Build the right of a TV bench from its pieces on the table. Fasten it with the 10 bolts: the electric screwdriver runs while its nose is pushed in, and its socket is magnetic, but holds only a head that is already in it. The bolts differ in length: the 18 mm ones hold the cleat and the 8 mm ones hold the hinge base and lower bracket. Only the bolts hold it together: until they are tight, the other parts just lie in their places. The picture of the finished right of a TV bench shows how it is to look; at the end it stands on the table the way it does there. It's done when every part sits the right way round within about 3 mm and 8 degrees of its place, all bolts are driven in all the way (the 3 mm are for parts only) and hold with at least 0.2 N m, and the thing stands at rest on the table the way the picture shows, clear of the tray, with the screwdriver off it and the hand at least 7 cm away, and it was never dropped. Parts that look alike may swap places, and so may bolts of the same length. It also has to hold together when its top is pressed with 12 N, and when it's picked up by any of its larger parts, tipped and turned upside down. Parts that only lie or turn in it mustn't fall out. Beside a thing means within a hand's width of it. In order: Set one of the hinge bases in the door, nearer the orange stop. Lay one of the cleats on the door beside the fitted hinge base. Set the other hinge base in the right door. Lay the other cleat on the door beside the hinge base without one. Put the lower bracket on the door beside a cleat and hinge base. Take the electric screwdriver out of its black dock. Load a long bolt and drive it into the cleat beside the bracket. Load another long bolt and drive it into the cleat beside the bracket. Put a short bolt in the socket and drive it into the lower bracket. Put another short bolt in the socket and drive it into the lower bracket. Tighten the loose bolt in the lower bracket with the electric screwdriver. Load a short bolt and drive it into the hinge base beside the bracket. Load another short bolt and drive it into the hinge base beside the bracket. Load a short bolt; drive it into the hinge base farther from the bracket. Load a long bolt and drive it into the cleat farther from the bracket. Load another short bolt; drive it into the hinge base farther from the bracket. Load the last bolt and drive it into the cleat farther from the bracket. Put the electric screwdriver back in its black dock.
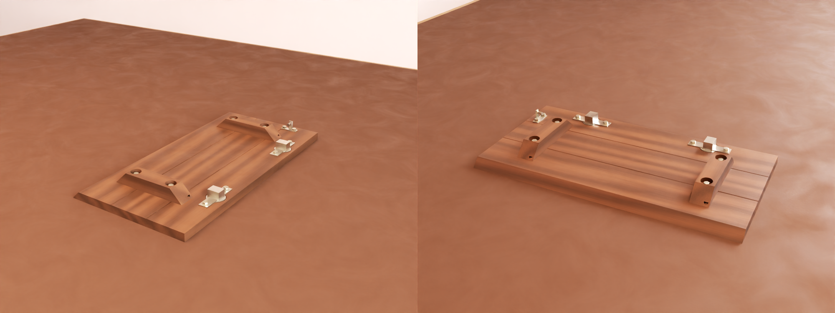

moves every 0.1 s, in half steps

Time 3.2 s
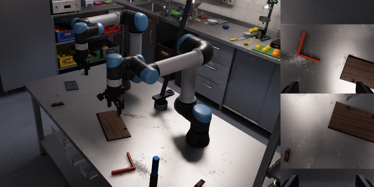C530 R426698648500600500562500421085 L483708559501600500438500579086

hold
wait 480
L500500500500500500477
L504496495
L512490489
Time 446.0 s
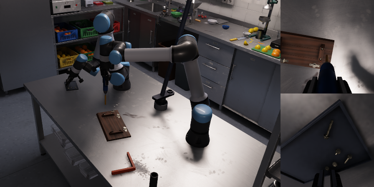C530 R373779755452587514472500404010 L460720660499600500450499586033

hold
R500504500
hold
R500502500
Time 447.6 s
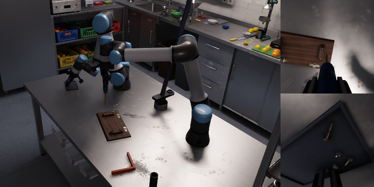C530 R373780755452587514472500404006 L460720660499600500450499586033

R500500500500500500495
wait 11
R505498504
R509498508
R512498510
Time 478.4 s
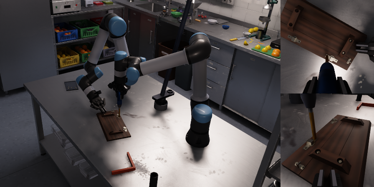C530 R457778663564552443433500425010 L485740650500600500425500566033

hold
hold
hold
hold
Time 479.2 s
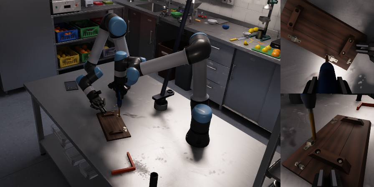C530 R457778663564552443433500425010 L485740650500600500425500566033

hold
hold
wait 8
L500504500
L500498500
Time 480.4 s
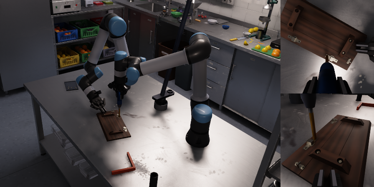C530 R457778663564552443433500425010 L485740650500600500425500566033

L499492502
L499490502
L500484500
L498474499
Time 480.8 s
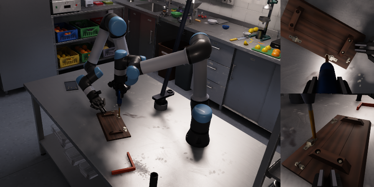C530 R457778663564552443433500425010 L485737650499600500425499566033

L497474497
L497478497
L498484499
hold
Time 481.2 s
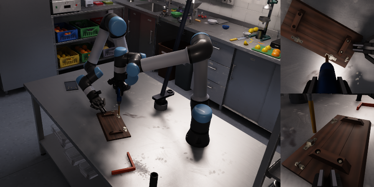C530 R457778663564552443433500425010 L484733650499600500425499566033

hold
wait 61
R500504500 L498498499
R500492500 L492488493
R499480502500500503500 L485474487
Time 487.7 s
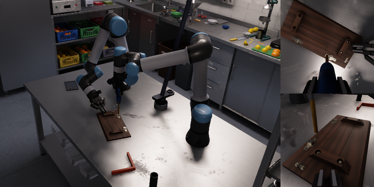C530 R457777663563552443433500425010 L483731649499600500425499566033

R483474520498498514500 L473454479
R461478543496496526500 L462442470499500502500
R441486563494494537500 L465446473
R432496573495490546500 L476464482
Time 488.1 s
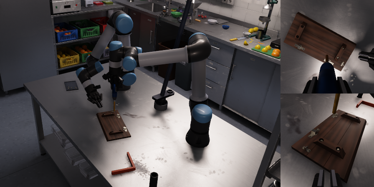C530 R447773673552563443438482424010 L476721644499600500425499566033

R427500579497488550500 L487482491497500500500
R427500579499486547500 L495494496
R424498583502484549500
R427498579504484548500
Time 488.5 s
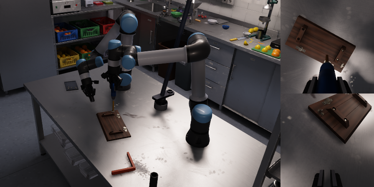C530 R433773688535576445453463420010 L475720643499600499425500566033

R428498581507484548500
R427498582508482549500
R427500579509482547500
R427500579511482546500
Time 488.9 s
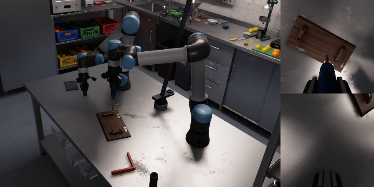C530 R415772708510587451482453413010 L475720643499600499425500566033

R427500582513480546500
R427500582516480546500
R427500582519480545500
R428498581522480542500
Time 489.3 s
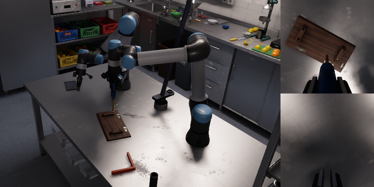C530 R399772725487591461511462408010 L475720643499600499425500566033

R427496582523480541500
R424494585525480542500
R426496584526480541500
R425498581527480539500
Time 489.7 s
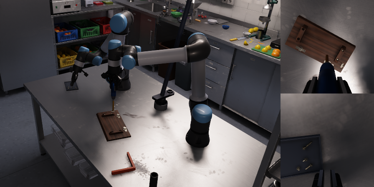C530 R383771743465590473534485407010 L475720643499600499425500566033

R440510564524486531500
R458520546517490523500
R479524524510496513500
R492524509
